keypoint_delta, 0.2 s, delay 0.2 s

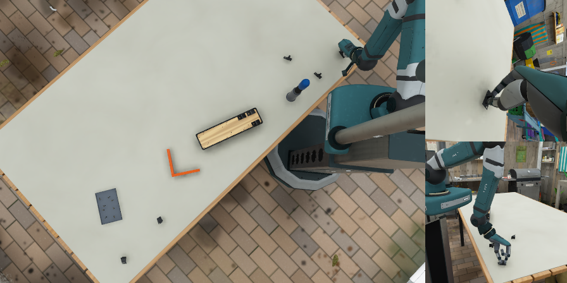R 643 1366 591, 32 93 17, -47 0 88, 0, tips 15 37 124, 16 56 126, 6 44 66. Base. Camera 1386, 1 99 11, 100 -1 0

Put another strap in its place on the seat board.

R495494499500500502499500502t501506498i501495499m500500500 B500500500
